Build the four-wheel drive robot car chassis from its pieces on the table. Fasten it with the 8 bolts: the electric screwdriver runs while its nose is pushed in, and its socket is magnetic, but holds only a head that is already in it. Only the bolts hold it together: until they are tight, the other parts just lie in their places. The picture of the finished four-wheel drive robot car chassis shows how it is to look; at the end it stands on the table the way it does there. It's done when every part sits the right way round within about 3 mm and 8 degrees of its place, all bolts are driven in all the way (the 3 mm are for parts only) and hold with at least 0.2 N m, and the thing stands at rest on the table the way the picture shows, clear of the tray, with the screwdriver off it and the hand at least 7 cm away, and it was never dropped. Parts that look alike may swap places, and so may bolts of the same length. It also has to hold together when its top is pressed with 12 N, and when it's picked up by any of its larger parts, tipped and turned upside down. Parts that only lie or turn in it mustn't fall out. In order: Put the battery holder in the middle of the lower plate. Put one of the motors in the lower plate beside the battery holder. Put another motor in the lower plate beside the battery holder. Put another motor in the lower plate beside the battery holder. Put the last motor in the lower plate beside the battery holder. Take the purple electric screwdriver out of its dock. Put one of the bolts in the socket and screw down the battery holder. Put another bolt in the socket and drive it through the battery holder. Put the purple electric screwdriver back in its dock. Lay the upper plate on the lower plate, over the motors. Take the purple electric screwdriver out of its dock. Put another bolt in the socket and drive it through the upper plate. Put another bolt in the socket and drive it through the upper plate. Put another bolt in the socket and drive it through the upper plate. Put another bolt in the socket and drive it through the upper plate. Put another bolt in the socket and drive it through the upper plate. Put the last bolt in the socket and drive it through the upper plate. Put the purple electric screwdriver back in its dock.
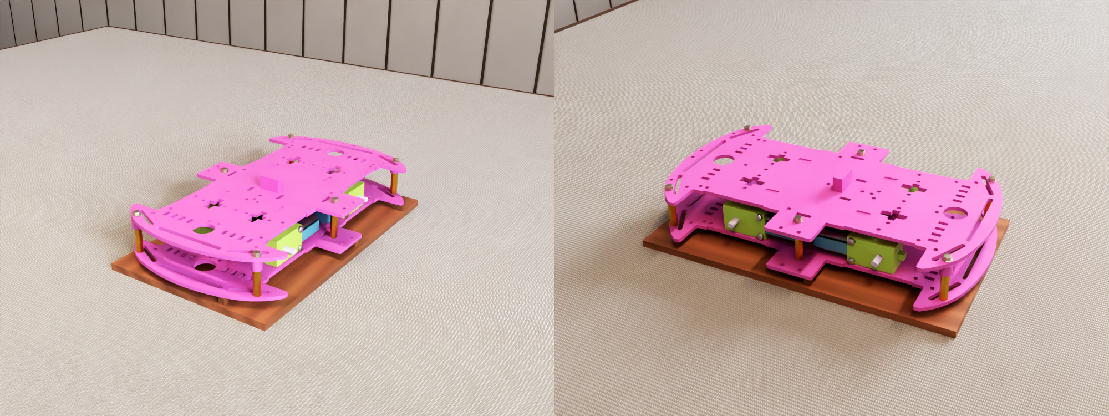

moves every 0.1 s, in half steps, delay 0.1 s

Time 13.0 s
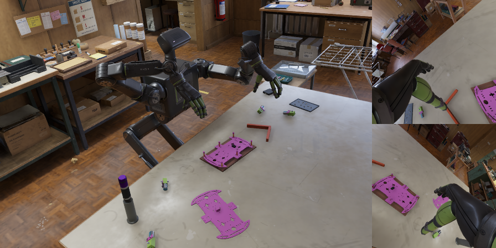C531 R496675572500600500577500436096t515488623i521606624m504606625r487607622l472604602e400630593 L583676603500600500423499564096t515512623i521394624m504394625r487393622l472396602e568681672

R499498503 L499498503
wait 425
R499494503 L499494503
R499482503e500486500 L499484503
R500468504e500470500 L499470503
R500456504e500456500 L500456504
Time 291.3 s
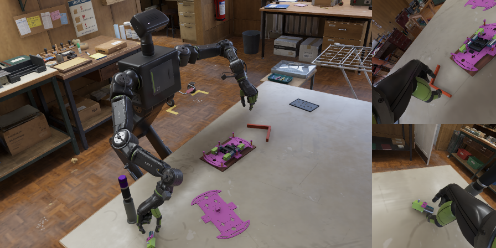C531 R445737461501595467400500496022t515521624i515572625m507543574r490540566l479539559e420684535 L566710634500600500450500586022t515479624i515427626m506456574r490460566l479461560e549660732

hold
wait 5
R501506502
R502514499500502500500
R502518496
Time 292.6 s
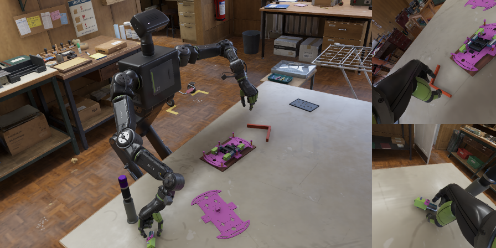C531 R446742460501595467400500497022t515521624i515572625m507543574r490540566l479539559e425685536 L567710634500600500450500586022t515479624i515427626m506456574r490460566l479461560e549660732

Rt501504500i500495500
R497498502
Rt500505500i500495500
Rt500504500i500495500
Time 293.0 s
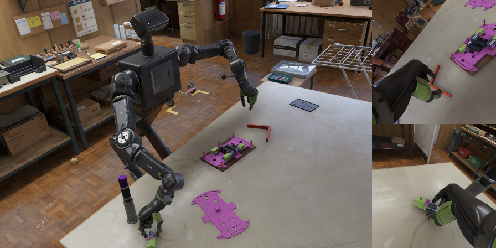C531 R446742460501594467400500497017t515524624i515568626m507543574r490540566l479539559e424685536 L566710634500600500450500586022t515479624i515427626m506456574r490460566l479461560e549660732

Ri500495500
Rt500503500i500495500
Rt500503500i500494500
Rt500503500i501494500
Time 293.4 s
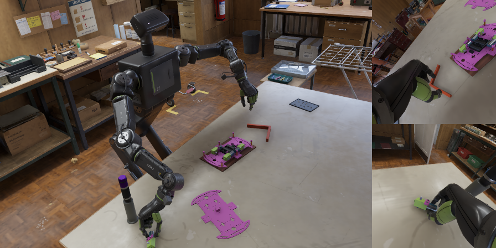C531 R446742460501594467400500497010t515528624i515563626m507543574r490540566l479539559e424685536 L566710634500600500450500586022t515479624i515427626m506456574r490460566l479461560e549660732

Rt500504500i501494500
Rt500502500i500496499
Rt501507498i501492497m500500499r500500498l500500499
Rt501512496i502488495m500500497r500500497l500500497
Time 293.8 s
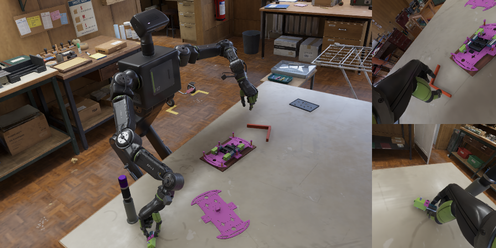C531 R446742460501594467400500497008t515528625i516560626m507543574r490540566l479539559e424685536 L566710634500600500450500586022t515479624i515427626m506456574r490460566l479461560e549660732

Rt501513496l501500497
Rt501514496i502487496m500500497r500500497
Rm500500497r500500497l501501498
R501492502m500500497l500500498
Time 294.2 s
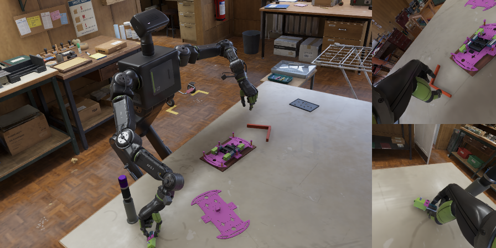C531 R446742460501594467400500497007t515530624i516559625m507544571r490540563l480539557e424685536 L566710634500600500450500586022t515479624i515427626m506456574r490460566l479461560e549660732

R501484502m500500497r500500497l500500498
R500476500m500500497l500500498
R500472500m500500497r500501497l500500498
R499472503m500500497l500501498
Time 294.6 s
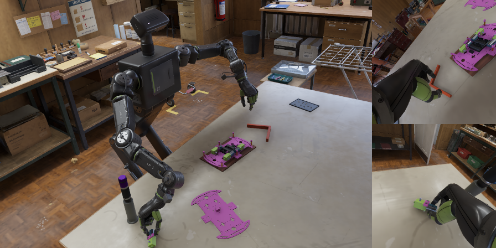C531 R446739460501594467400500497007t515530624i516559626m507544567r490540560l479539554e423684535 L566710634500600500450500586022t515479624i515427626m506456574r490460566l479461560e549660732

R498478501m500500497r500501498
R498486501l500501499
Rm500501498r499501498l500501499
hold
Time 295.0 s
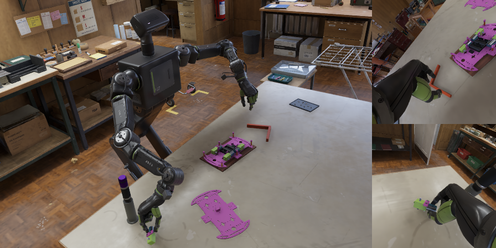C531 R446735460501594467400500497007t515530624i516559626m507544564r490541557l479540552e422683534 L566710634500600500450500586022t515479624i515427626m506456574r490460566l479461560e549660732

hold
Rr500502499l500501499
hold
hold
Rt502513497
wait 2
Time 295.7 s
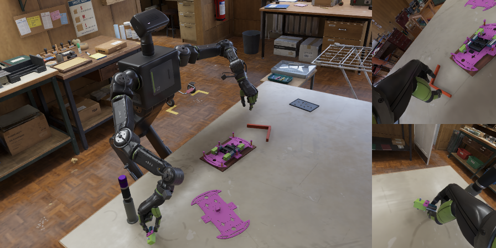C531 R446735460501594467400500497007t515530624i516559626m507545563r490543555l478542550e422683534 L566710634500600500450500586022t515479624i515427626m506456574r490460566l479461560e549660732

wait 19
R498496501
R498488501500498500500e494492494
R501478502501494497500
R502460506504486495500
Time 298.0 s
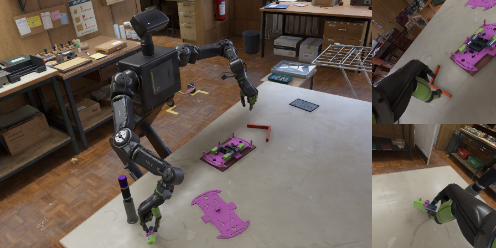C531 R446734460501594467400500497007t515530624i516559626m507545563r490543555l478542550e422683534 L566710634500600500450500586022t515479624i515427626m506456574r490460566l479461560e549660732

R503444512506480491500
R515440528510472489500
R535446547513466487500 L498496501
R550468560512466485500
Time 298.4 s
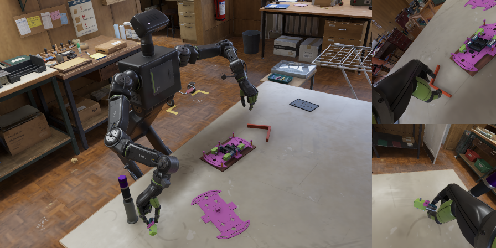C531 R448726461509595471401505485007t515530624i516559626m507545563r490543555l478542550e412681532 L566710634500600500450500587022t515479624i515427626m506456574r490460566l479461560e549660732

R560488568512468485500
R561496573511468488500e490508504
R561496573511470488500
R561494573511470488500
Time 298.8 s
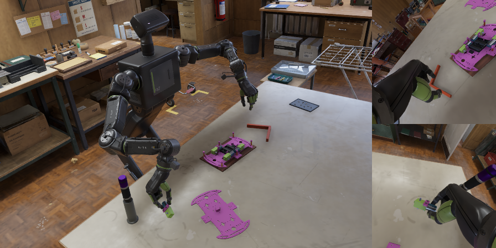C531 R460720475525595484409517461007t516530624i516559626m507545563r490543555l478542550e407682533 L566709634500600500450500586022t515479624i515427626m506456574r490460566l479461560e549660732

R563492573513468487500
R561492573512468485500
R560492571510470486500e510508505
R561492573511468488500 L496496493
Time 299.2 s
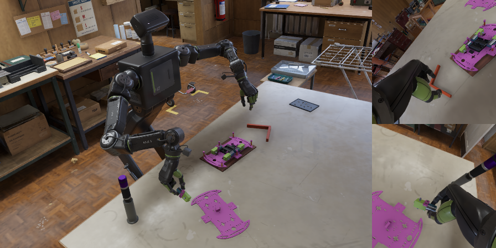C531 R476719494537593501425531441007t516530624i516559626m507545563r490543555l478542550e408685535 L566710634500600500450500586022t515479624i515427626m506456574r490460566l479461560e549660732

R562494572511468488500 L491492482499502498500
R562498572510468486500 L483486466498506497500
R562496567510470486500 L477478448498508497500t500499500i500501500
R563492569513470487500 L471474428495508496500
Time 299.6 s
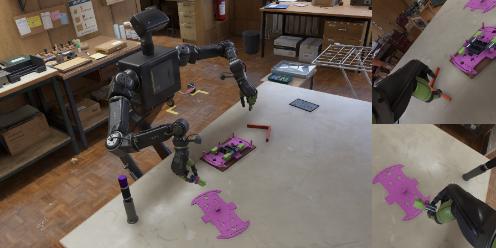C531 R489718508543589516441540430007t516530624i516559626m507545563r490543555l478542550e412688536 L565709631501600500451501587022t515479624i515427626m506456574r490460566l479461560e551661728

R564488571513468487500e535508506 L467472414495510496500
R562490572510468486500 L465472408497512495500
R562494572510470486500 L465474411496510493500i500501500
R562494572510470486500 L463474412494510494500
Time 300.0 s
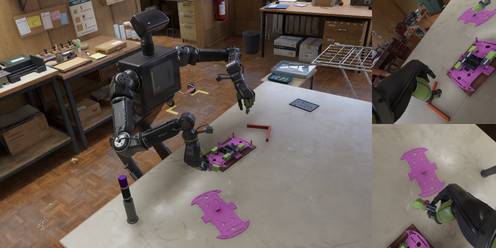C531 R505717526545582536467553422007t516530624i516559626m507545563r490543555l478542550e420690538 L558703612504600496459505591021t515478624i515428626m506456574r490460566l479461560e557665712

R562496572510468486500 L463472412494512494500e514500410
R562496572511470488500 L465472411494512494500
R564496575511470488500 L465470408494512494500
R564496575510470486500 L468474409494510494500
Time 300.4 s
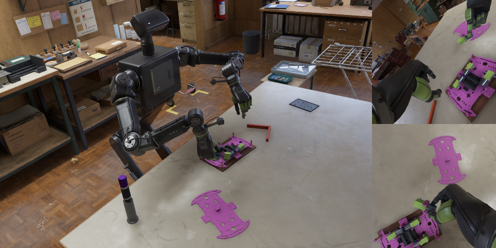C531 R520716543542574553491561422007t516530624i516559626m507545563r490543555l478542550e430693542 L551697592508599492467510594021t515478624i515429626m506456574r490460566l479461560e560666691

R560498571510470486500e543502520 L472482416494510494500t500499500
R551496562510474489500t501513496 L478502431495508496500
R540494548506480491500 L486526452496506498500
R530494536505486492500 L494544473
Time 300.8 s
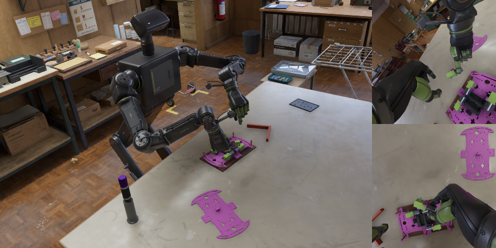C531 R533716558535566567513567427007t516530624i516559626m507545563r490543555l478542550e440694546 L545694573510599488474514596020t515478624i515429626m506456574r490460566l479461560e558666673

R521494525504490495500 L501548487
R509496513 L504538495
L503524498
R497498502499500498500 L500510500
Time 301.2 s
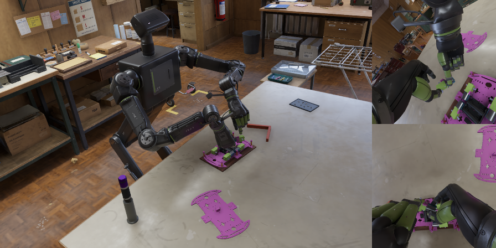C531 R538715564531563571521569430007t516530624i516559626m507545563r490543555l478542550e445694549 L545704569510599487475515596020t515477624i515429626m506456574r490460566l479461560e556671671

hold
R497498499
hold
hold
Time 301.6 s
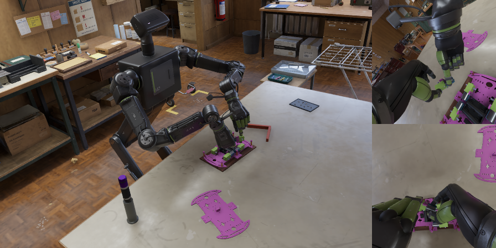C531 R538715564532563571522568430007t516530624i516559626m507545563r490543555l478542550e444694549 L545706569511599487475515596020t515477624i515429626m506456574r490460566l479461560e556672671

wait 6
L498502501
L498508501499500503500e501498502
L501514502500500507500
L504520502500500507500
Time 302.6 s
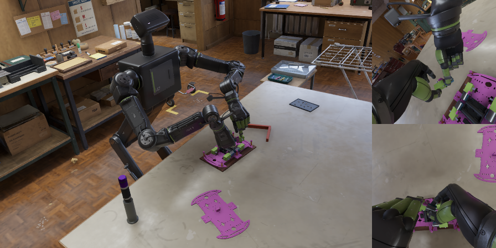C531 R538715564532563571522568430007t516530624i516559626m507545563r490543555l478542550e444694549 L545707569509599487475515596020t515477624i515429626m506456574r490460566l479461560e556672671

L503524501499500506500
L500520500
L500512500
hold
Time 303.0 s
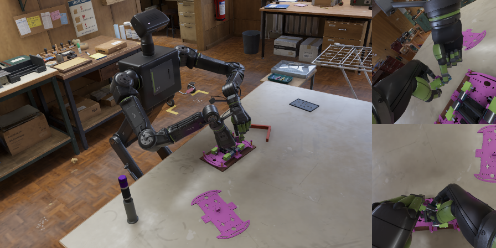C531 R538715564532563571522568430007t516530624i516559626m507545563r490543555l478542550e444694549 L546712569505599487475514596020t515477624i515429626m506456574r490460566l479461560e556674672

hold
Lt500496500i500505500
Lt500495500i500507500
Lt500495500
Lt500495500i501507500
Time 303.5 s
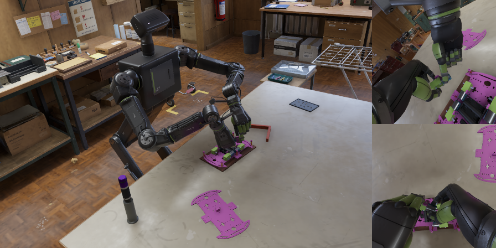C531 R538715564532563571522568430007t516530624i516559626m507545563r490543555l478542550e444694549 L546712568505599487475514596015t515475625i515432626m506456574r490460566l479461560e556675672

Lt500495500i501507500
Li501507500
Lt500495500i500501500
Lt500496499i501506498
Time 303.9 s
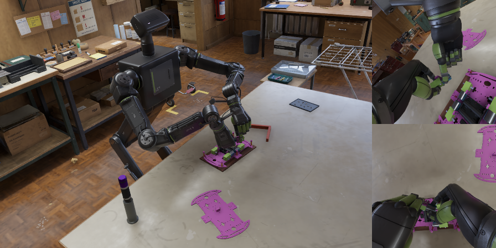C531 R538715564532563571522568430007t516530624i516559626m507545563r490543555l478542550e444694549 L546712568505599487475514596008t515470625i515438626m506456574r490460566l479461560e556675672

Lt501491497i502511496m500500497r500500497l500499498
Lt501487495i503516494l501500497
Li502514495m500500497r500500497
Lt501485496i502514496m500500497r500500497l501500497
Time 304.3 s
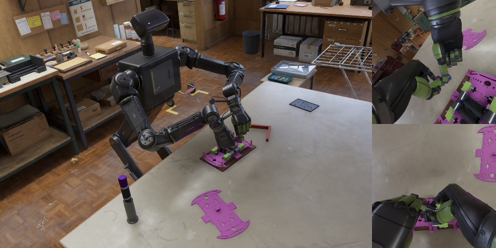C531 R538715564531563571522568430007t516530624i516559626m507545563r490543555l478542550e444694549 L546712568505599487475514596007t516470625i516440626m506456572r490460564l479461558e556675672

L497498502m500500497r500500497
Lm500500497l500500498
Li502514495m500500497r500500497l500500498
Lm500500497l500500498
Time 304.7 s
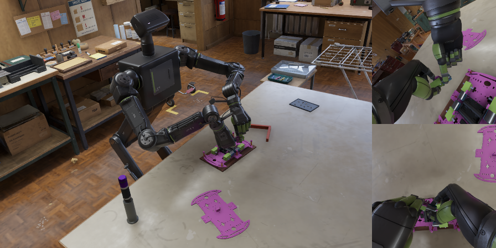C531 R538715564531563571522568430007t515530624i516559626m507545563r490543555l478542550e444694549 L546712568506599487475514596007t515470625i516440626m506456569r490460561l479461555e556675672

Lm500500497r500499497l500499498
Lm500500497l500499498
Rt501507498i501493498 Lm500500497r500499498
Rt500501500i500499500 Lr500499499l500499499
Rt500498500i500502500 L498500501m500499498r500499499l500499499
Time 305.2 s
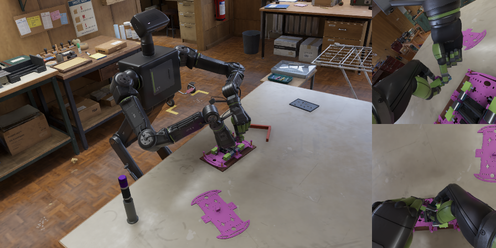C531 R538715564532563571522568430008t515529624i516559626m507545563r490543555l478542550e444694549 L546712568505599487475514596007t515470625i516440626m506456564r490459557l479460552e556675672

Rt500496500i499504500 L498500501500500500500
Rt500491500i499512499m500500502r500499502l500499501 Lr499499499l500499499
Ri499513499m500499505r500498504l500499503 Li502512496r499499499
Rt500496500i500509500m500497506r500496505l501498506 Lt503485496
